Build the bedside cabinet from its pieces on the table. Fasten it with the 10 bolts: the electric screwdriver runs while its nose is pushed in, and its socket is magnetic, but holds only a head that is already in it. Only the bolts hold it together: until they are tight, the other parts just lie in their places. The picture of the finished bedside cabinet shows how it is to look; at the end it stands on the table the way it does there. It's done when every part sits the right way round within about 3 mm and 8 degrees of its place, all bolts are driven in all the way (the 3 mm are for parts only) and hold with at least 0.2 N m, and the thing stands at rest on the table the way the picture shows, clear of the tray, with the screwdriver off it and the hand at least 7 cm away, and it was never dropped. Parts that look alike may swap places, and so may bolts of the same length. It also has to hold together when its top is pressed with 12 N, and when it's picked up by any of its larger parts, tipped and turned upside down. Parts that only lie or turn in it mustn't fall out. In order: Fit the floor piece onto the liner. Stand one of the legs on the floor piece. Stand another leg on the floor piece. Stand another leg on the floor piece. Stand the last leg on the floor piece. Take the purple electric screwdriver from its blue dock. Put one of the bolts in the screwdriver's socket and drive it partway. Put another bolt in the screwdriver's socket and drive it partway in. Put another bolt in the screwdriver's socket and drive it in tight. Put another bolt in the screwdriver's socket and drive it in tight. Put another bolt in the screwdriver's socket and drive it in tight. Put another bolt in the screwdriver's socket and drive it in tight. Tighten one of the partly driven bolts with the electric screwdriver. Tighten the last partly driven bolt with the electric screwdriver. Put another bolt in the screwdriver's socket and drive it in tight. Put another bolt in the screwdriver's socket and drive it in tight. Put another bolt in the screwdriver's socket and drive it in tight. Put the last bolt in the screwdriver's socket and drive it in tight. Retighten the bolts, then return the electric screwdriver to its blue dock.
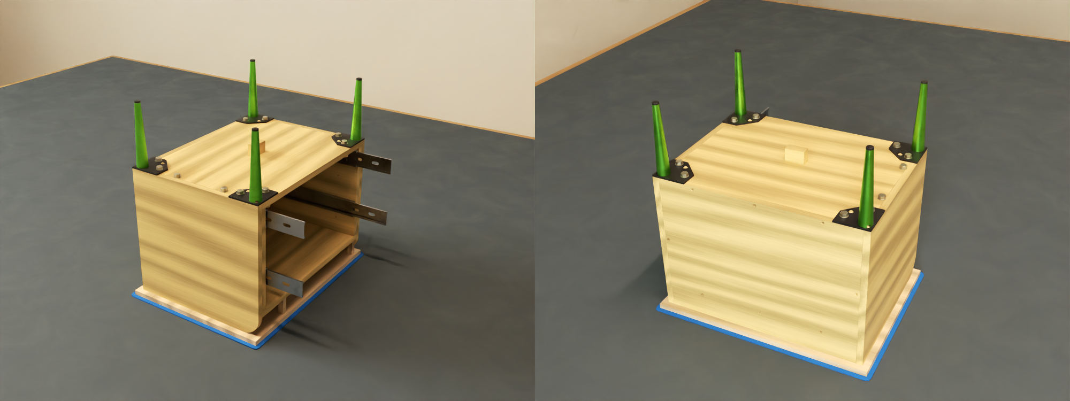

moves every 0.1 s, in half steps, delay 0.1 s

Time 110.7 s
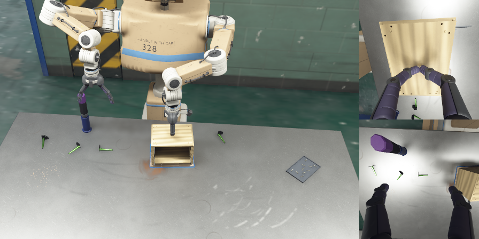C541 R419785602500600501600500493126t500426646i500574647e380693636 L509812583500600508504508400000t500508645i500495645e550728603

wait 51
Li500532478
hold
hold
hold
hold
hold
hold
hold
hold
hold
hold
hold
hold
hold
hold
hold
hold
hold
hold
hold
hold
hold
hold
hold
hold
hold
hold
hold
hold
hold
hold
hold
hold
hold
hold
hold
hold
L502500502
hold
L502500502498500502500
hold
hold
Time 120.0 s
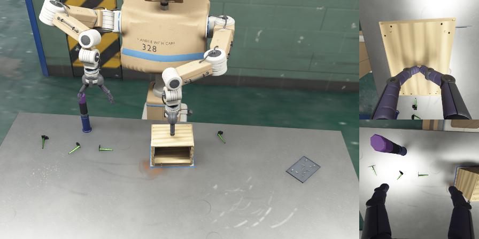C541 R419785602501600501600499493126t500426646i500574647e380693636 L509812583500600507504507400000t500508645i500495645e551728603

L500498502498500500500
hold
hold
L502498502498500502500
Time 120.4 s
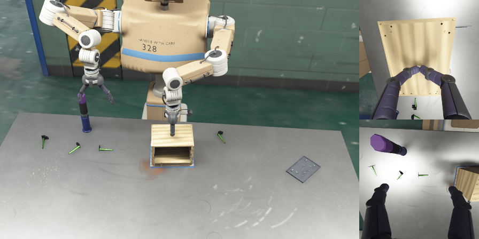C541 R419785602501600501600499493126t500426646i500574647e380693636 L509813583500600507504507400000t500508645i500495645e551728603

L502500502
hold
L500500502
hold
hold
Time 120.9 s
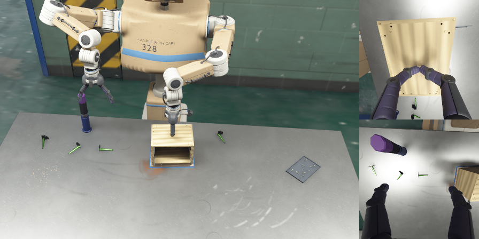C541 R419785602501600501600499493126t500426646i500574647e380693636 L509813583499600506504506400000t500508645i500495645e552728603

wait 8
Le498516500
hold
hold
L500498504
